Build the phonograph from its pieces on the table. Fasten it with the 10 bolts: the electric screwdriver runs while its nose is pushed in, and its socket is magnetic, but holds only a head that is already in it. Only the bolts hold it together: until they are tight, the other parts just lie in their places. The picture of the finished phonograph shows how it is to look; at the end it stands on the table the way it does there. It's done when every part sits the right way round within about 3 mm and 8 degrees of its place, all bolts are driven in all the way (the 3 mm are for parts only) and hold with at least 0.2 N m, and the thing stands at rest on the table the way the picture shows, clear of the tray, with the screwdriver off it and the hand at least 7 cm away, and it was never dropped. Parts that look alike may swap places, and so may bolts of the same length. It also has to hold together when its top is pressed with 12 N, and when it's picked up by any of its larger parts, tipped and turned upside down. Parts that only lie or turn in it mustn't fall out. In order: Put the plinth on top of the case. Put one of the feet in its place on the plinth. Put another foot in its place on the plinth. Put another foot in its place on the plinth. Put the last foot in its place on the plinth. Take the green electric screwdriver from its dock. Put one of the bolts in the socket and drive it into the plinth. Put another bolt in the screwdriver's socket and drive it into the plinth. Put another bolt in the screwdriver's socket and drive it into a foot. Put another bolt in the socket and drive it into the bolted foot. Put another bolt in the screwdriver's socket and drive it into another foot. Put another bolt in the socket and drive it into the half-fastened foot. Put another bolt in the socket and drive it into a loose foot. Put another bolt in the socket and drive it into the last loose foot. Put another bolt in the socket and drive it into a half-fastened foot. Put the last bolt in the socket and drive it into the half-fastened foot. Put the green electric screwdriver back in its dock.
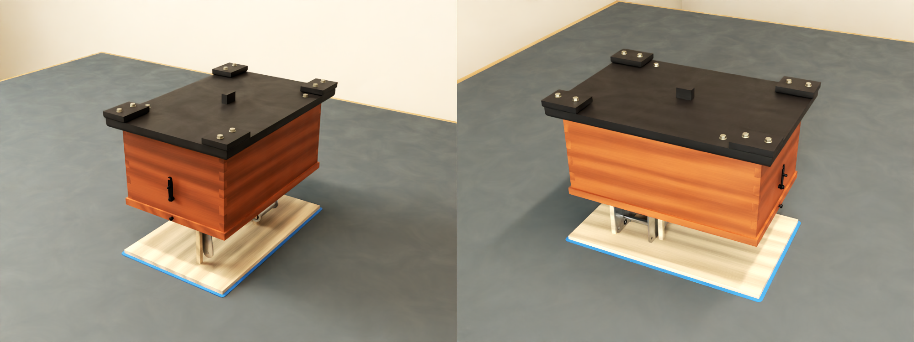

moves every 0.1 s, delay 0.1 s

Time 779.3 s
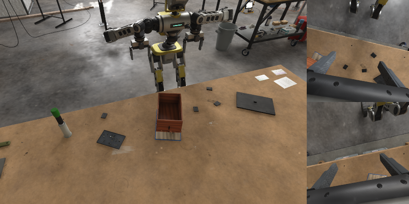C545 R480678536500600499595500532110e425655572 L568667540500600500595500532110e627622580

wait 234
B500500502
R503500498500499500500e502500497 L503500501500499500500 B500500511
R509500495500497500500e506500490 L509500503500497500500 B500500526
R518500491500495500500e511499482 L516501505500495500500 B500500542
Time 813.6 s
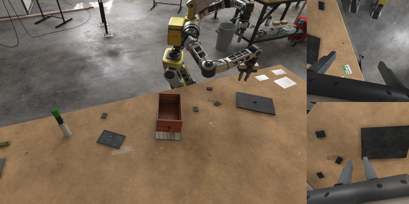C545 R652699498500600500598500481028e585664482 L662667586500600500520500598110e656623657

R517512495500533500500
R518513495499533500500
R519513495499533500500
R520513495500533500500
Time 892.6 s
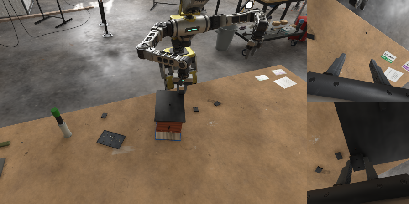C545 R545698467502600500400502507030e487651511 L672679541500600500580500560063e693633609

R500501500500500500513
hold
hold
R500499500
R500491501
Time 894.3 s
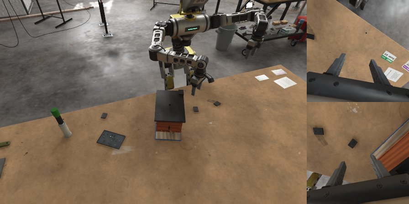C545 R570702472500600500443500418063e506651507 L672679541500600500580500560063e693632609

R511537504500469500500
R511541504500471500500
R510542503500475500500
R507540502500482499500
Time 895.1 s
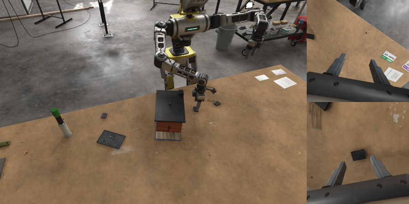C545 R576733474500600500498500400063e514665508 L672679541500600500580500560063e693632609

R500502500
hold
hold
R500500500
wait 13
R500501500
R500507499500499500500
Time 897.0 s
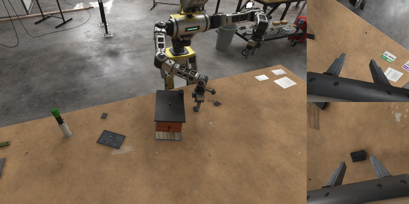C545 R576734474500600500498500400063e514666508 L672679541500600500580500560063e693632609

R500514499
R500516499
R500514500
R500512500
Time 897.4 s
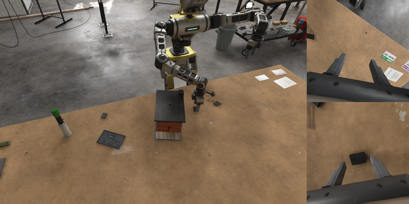C545 R576739474500600500499500400063e515668509 L672679541500600500580500560063e693632609

R500511501
R500506500
hold
hold
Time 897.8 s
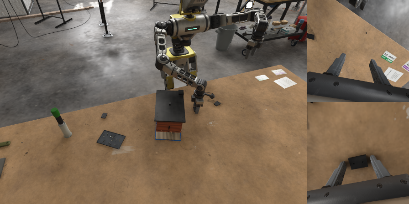C545 R576744474500600500499500400063e516670510 L672679541500600500580500560063e693632609

R500500500500500500460
R500500500500500500460
R500500500500500500460
R500500500500500500490
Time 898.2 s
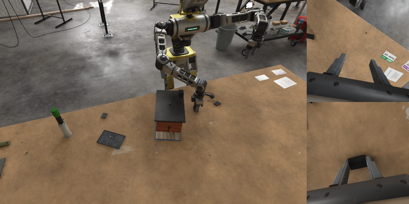C545 R576744474500600500499500400042e516670510 L672679541500600500580500560063e693632609

R500500500500500500490
R500500500500500500490
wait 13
R500495500
R500486499
R498475498
R495465499
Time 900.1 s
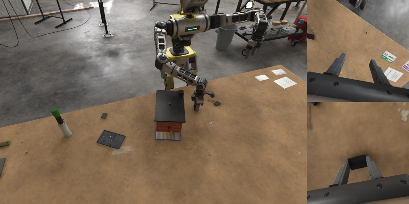C545 R576739473501600500499500400042e516669509 L672679541500600500580500560063e693632609

R491458499
R487454500
R484452501
R484452501500501501500
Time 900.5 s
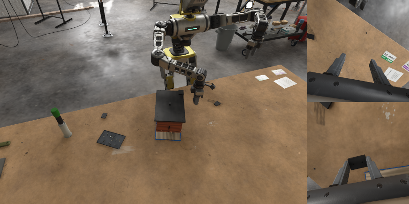C545 R572720473501600500499500400042e509661508 L672679541500600500580500560063e693632609

R484453500
R484454499501501500500
R482455498
R478455498500501500500
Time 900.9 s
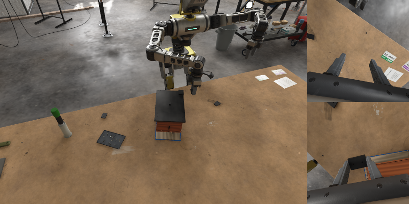C545 R564700473500600500497500400042e501651507 L672679541500600500580500560063e693632609

R471460499
R465466499500501500500
R459476497
R455487495501501500500
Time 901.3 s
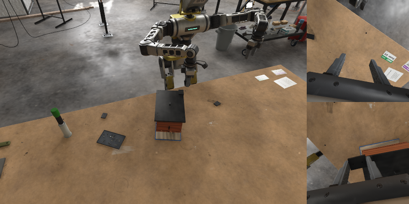C545 R551683473501600499496499400042e492644510 L672679541500600500580500560063e693632609

R452498495
R451505495
R451508496500501500500
R451509496
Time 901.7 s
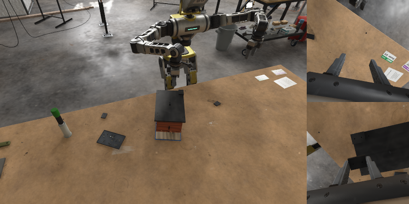C545 R529683471501600500495500400042e478644516 L672679541500600500580500560063e693632609

R456513497
R465520498
R478524499
R490522499
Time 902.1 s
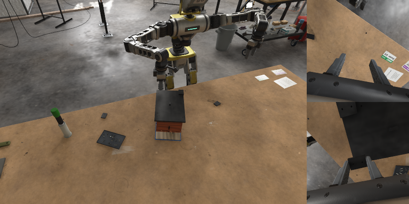C545 R512690470501600500494500400042e467647524 L671679541500600500580500560063e693632609

R497516500
hold
R500502500
hold
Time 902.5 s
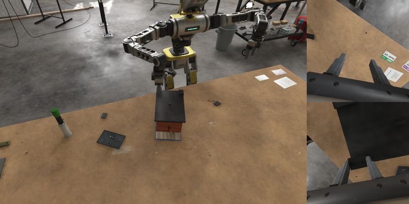C545 R510695469501600500494500400042e465649526 L672679541500600500580500560063e693632609

hold
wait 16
R499502499498500500500
R498504498496500500500
R498506499496500500500
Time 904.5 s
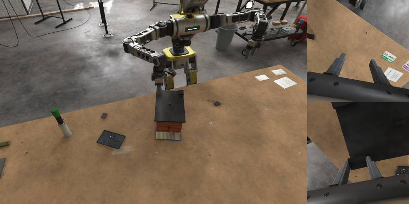C545 R510696469501600498494498400042e465649526 L672679541500600500580500560063e693632609

R499506500
R500505500
R500504500
hold
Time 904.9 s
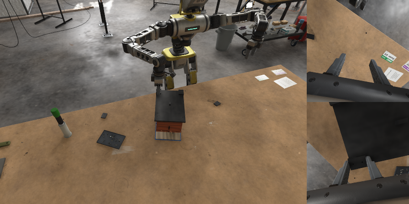C545 R510698469501600495494495400042e463649527 L672679541500600500580500560063e693632609

hold
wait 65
R500502500500500500514
R500502500500500500512
hold
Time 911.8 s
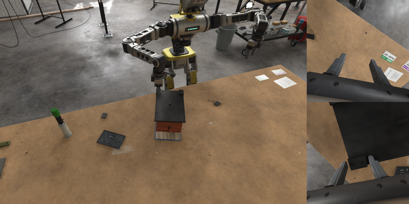C545 R510698469500600495494495400056e464650527 L672679541500600500580500560063e693632609

hold
R500498499 L498501498
R499489499 L493506492
R502480497500501500500 L486512485
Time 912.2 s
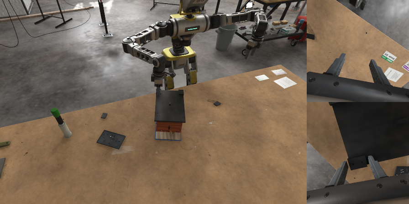C545 R510698469500600495494495400054e464650527 L671680540500600500580500560063e693632609

R512476493500504500500e512490489 L478519479
R524475488501508500500 L472523474
R534478483502512500500 L470527470
R539481481502515500500 L470528468
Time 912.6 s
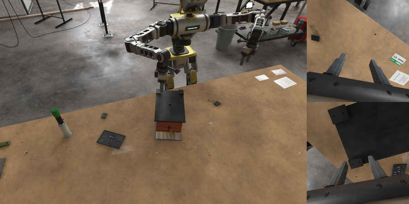C545 R517687465500600496486496401054e469646522 L660688530500600500580500560063e691630598

R539483482502515500500 L469528468
R534485484502512500460 L468527468
R525488488501508500460 L468526467
R516493492500505500467 L468526466
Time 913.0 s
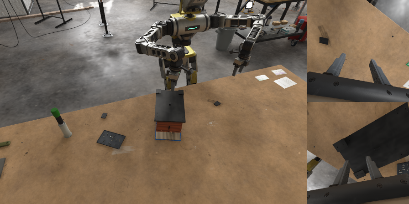C545 R533680457500600500466500406026e486642512 L647701516500600501580500560063e684633579

R507497496 L468525467e471510462
Re502497500 L468525468
L469525468
L470526468
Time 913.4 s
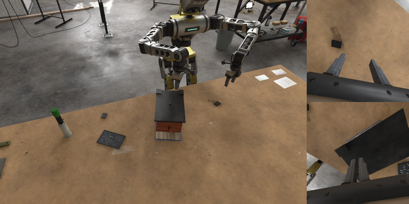C545 R535679456500600500463500407007e491641510 L633712502500600501580500560063e672638562

L470527468
R500501500 L472527471
L478530478
L486531486
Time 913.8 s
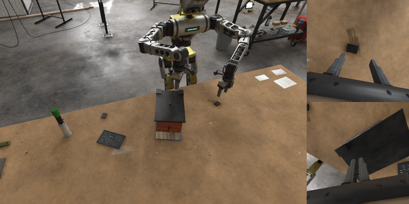C545 R535679456500600500463500407007e491641511 L620724489500600501580500560063e656647550

L494527494
L499520498
L501510500
hold
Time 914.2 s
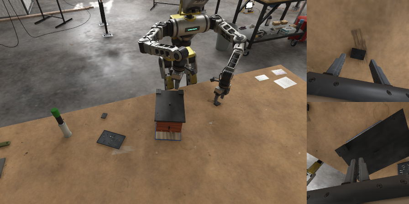C545 R535679456500600500464500407007e491641511 L617735487500600500580500560063e649655547

hold
hold
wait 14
L500501500
L500507500
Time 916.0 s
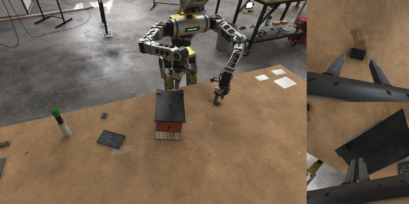C545 R535679456500600500464500407007e491641511 L617735487500600500580500560063e649655547

L500514500
L500516500
L500514500
L500512500500501500500
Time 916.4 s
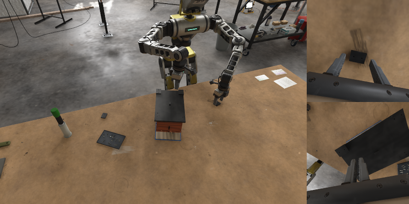C545 R535679456500600500464500407007e491641511 L617740487500600500580500560063e648658547

L501510500
L500506500
hold
hold
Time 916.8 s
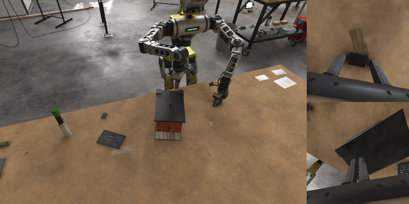C545 R535679456500600500464500407007e491641511 L617744487500600500581500559063e646661547

L500500500500500500460
L500500500500500500460
L500500500500500500460
L500500500500500500490
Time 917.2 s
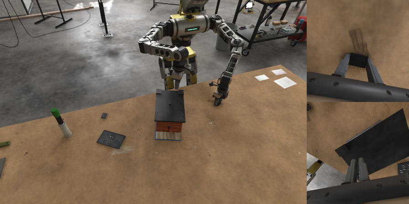C545 R535679456500600500464500407007e491641511 L617744487500600500581500559042e646661547

L500500500500500500490
L500500500500500500490
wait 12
L500498500
L500490500
L501481502500499500500
L508475509500495500500
L517472518500490500500
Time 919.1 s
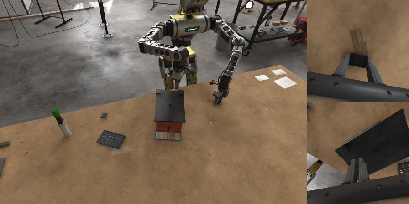C545 R535679456500600500464500407007e491641511 L617739487500600500580500560042e648658547

L526471526501486500500
L530472530501483500500e539472524
Re500500500 L531473532501480500500
L531473533501478500500e535477531
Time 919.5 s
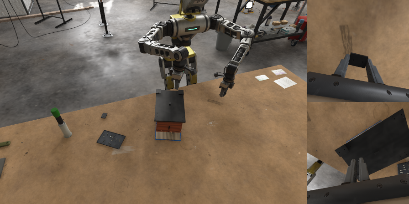C545 R536679456500600500464500407007e491640511 L627727497500600500567500574042e664647555

L531475533501476500500
L532472531500474500500
L532473532501473500500
L531473531501472500500
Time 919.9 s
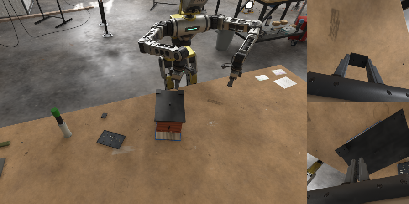C545 R535679456500600500464500407007e491640511 L641715511500600499536500593042e678638569

L531473531501471500500
L532473530500471500500
L532473531500473500500e515491543
L531474532501475500500
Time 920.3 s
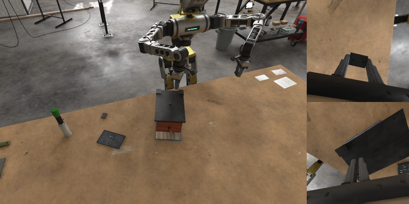C545 R535679456500600500464500407007e491640511 L655703524500600499494501600042e688633587

L530473532501477500500
L530473531501479500500
L529474530501482500500
L527476527500485500500
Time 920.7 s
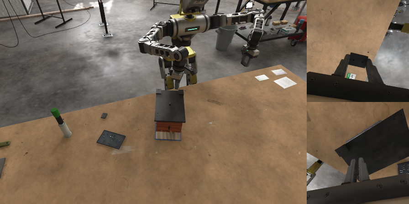C545 R535679456500600500464500407007e491641511 L669691538500600500459500591042e693633607

L521482521500489500500
L514488515501493500500
L508494507
hold
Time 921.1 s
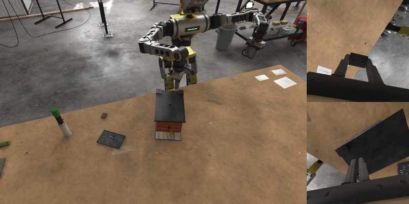C545 R535679456500600500464500407007e491641511 L678683548500600500444500583042e694636618

L500500500
hold
hold
L500500500500499500500
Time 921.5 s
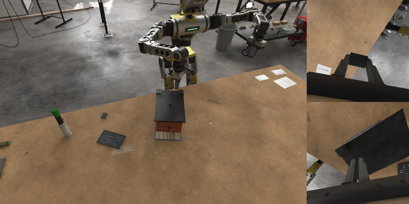C545 R535679456500600500464500407007e491641511 L678683548500600500444500583042e694636618

R499500500 L500500499 B500500497
R496500500500501500500 L499500497500501500500 B500500492
R491500501500502500500 L496500493500502500500 B500500485
R487500503500502500500 L494500491500502500500 B500500479
